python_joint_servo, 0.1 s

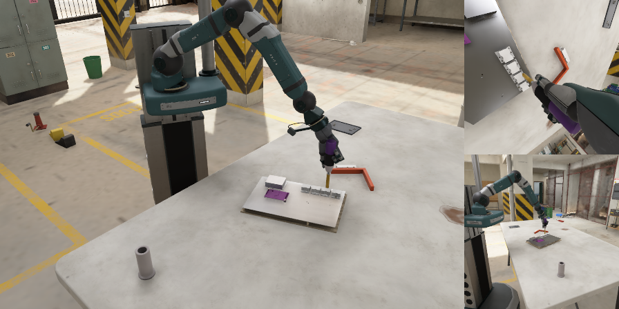R joints -48 52 93 -4 -106, 529 471 157, 85 8 -53, -44 66 -61, 0, tips 71 93 78, 22 51 86, 5 42 73. Torso joints 716. Base. Camera 1520 -132 815, -85 21 -48, 26 96 -4
arm.servo_j([-0.843, 0.915, 1.626, -0.063, -1.849])
arm.gripper.move(0.000)
arm.move_thumb(0.071, 0.093, 0.078)
arm.move_index(0.022, 0.051, 0.086)
arm.move_middle(0.005, 0.042, 0.073)
torso.move(0.716)
base.move(0.000, 0.000, 0.000)

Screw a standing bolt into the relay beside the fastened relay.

arm.servo_j([-0.843, 0.916, 1.623, -0.058, -1.847])
arm.move_thumb(0.064, 0.096, 0.080)
arm.move_index(0.022, 0.048, 0.080)
arm.move_middle(0.005, 0.043, 0.067)
